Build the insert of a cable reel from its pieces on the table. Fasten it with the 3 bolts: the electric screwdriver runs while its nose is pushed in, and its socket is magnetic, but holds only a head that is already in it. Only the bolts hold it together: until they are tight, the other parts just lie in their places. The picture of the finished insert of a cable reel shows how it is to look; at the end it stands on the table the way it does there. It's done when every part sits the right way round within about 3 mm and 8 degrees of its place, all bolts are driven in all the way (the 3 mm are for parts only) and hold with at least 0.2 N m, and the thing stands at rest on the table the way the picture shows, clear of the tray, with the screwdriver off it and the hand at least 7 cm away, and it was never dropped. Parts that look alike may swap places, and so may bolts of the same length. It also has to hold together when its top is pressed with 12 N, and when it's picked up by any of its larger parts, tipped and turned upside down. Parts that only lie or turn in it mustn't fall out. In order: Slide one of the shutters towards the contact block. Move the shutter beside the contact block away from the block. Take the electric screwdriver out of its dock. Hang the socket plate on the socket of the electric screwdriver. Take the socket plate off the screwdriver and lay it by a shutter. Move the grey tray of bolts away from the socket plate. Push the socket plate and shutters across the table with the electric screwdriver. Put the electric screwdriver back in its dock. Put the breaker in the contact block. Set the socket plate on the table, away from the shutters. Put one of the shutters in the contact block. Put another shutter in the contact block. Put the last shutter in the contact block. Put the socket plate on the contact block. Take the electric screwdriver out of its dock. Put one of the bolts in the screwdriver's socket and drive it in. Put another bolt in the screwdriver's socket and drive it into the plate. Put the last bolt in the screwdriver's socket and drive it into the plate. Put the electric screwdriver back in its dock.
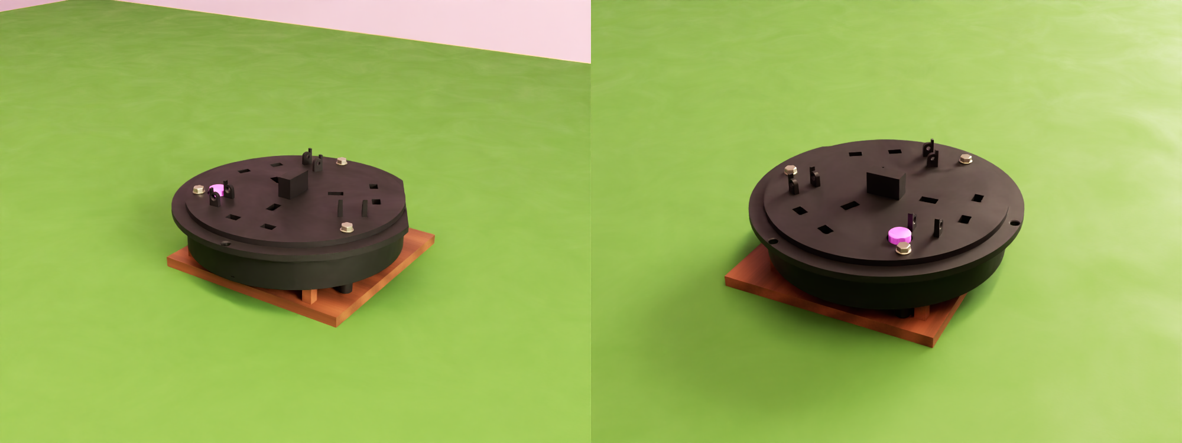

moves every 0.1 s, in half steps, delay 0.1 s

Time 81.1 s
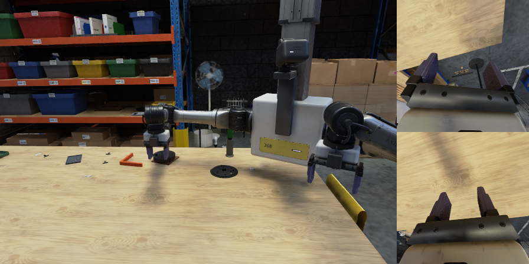C518 R451611494500600503599500489056e456584573 L584593398500600500583500444094e657582388

R426522569506476500500
R425524571506476502500
R427524570506478502500
R428524568508478502500
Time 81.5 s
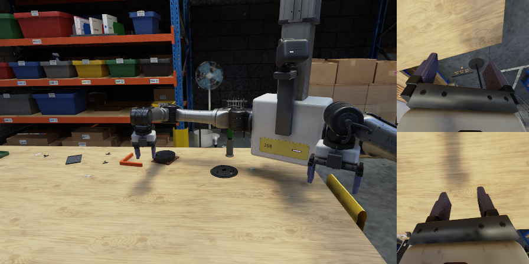C518 R435616509500600507600500506056e460585583 L584593398500600500583500444094e657582388

R429522566508476502500
R427520570510476503500
R426520573512476503500
R425520573511478505500
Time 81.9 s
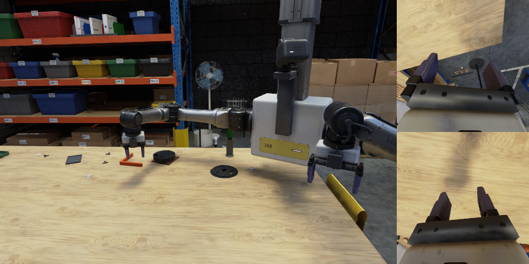C518 R419620524497599513597500523056e462585588 L584593398500600500583500444094e657582388

R423522570511478505500
R424522569513476506500
R424522569514476508500
R424520569516478510500
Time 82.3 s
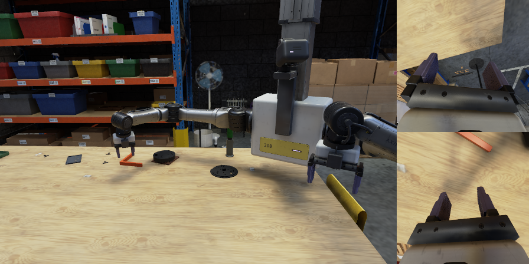C518 R403625539491598520592500539056e463586589 L584593398500600500583500444094e657582388

R423522570516478510500
R424524567518476511500
R422524566517476513500
R425522565519476515500
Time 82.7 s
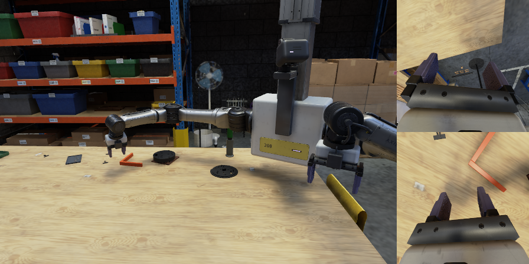C518 R387630554481593530584500554056e462587588 L584593398500600500583500444094e657582388

R424520567521478516500
R424520567520478518500
R425520565520476520500
R428522559519476522500
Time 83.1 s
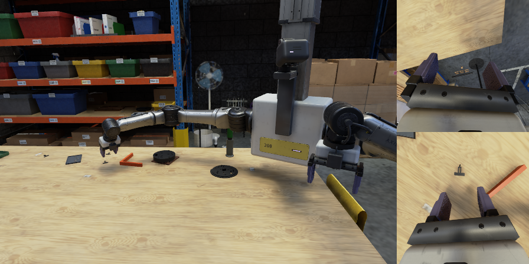C518 R371634569465586538574500567056e461589586 L584593398500600500583500444094e657582388

R435524551518480519500
R448524540512484516500
R462522527510488511500
R477520515
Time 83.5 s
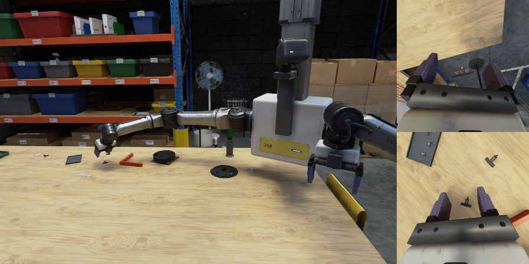C518 R359639580450576542564500577056e459592582 L584593398500600500583500444094e657582388

R491516504501498504500
hold
R499502498
hold
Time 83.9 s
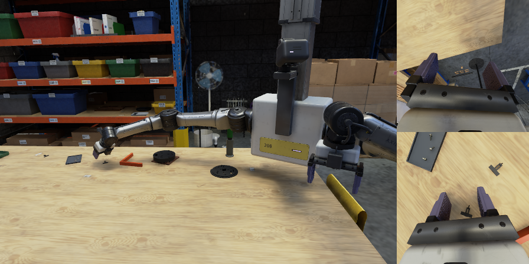C518 R357641582448574542563500578056e459593581 L584593398500600500583500444094e657582388

hold
hold
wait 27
R500500500500500500460
R502502501500502500460
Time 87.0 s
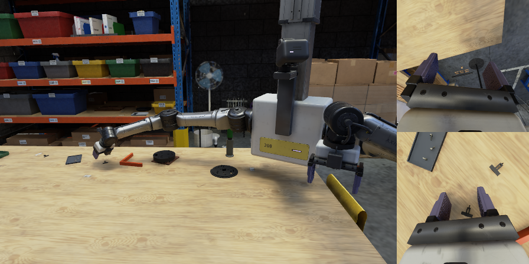C518 R357641581448574542563501578056e459593581 L584593398500600500583500444094e657582388

R504506501500506500460
R504510501500510500500
R506512502500512500500
R505514503500514500463
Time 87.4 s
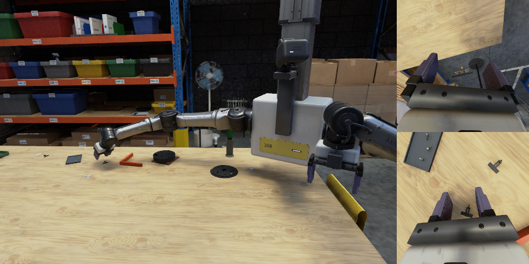C518 R358643582450574545568501574040e459594579 L584593398500600500583500444094e657582388

R507516504502514499500
R506518502501510498500
R502518501500506500500
R499516502
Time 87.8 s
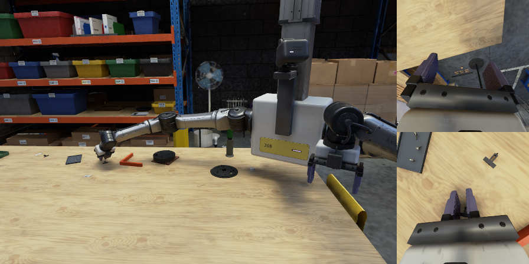C518 R359647582454574549573500568012e458596576 L584593398500600500583500444094e657582388

R500512500
R500508500
R500506500
hold
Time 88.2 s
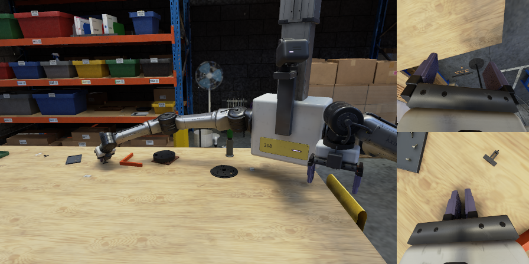C518 R358648582454574549573500568012e458596576 L584593398500600500583500444094e657582388

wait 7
R502508499
R506508493497500497500
R514508485491502494500
R528510472485506488500
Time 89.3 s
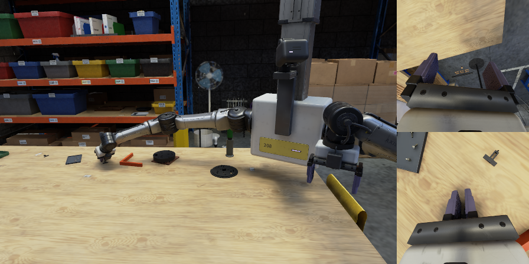C518 R359648582455575548574500568012e458596577 L583593398499600500583501444094e657582388

R540512459480508482500
R548514445475508477500
R554514436472508474500
R554512430473504476500
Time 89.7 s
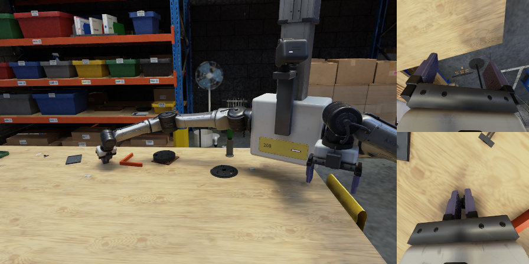C518 R366649575468587538577500563012e458594579 L583593398499600500583501444094e657582388

R554510430480498482500
R551508433487490488500
R549508441493480494500
R546506444495470497500
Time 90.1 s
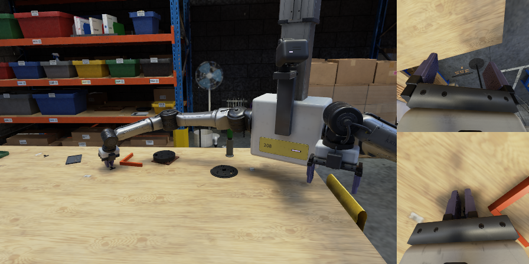C518 R376650562476593527575500566012e460592584 L584593398500600500583500444094e657582388

R548506445497462497500
R552506446499458498500
R555506449501460498500
R560506454501464498500
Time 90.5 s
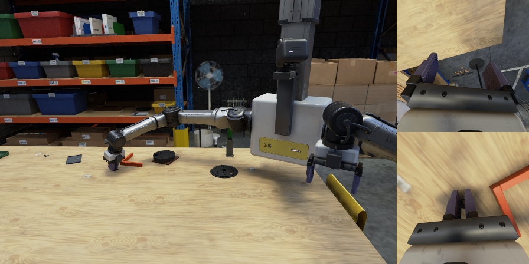C518 R385650551470594519554500584012e463589591 L583593398500600500583500444094e657582388

R567506460499472498500
R569506467498482499500
R570506471500490500500
R572506472
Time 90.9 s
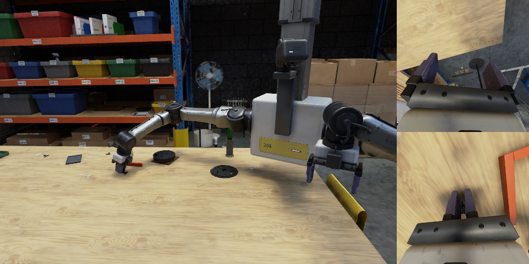C518 R398650543468594513538500592012e466586596 L583593398499600500583501444094e657582388

R574506470
R574506470
R574506472
R572506472
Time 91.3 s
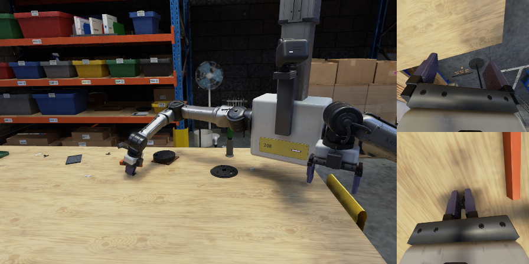C518 R412650537467593513537500593012e468584599 L583593398500600500583500444094e657582388

R572506472
R567508474
R555508480
R542508484
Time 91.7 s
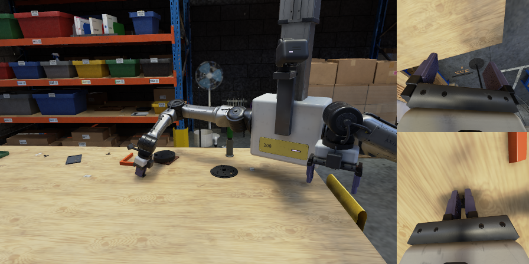C518 R425650532467593513537500593012e468583599 L583593398499600500583500444094e657582388

R530508487
R519506493
R509502496499500498540
R502498499499500498540
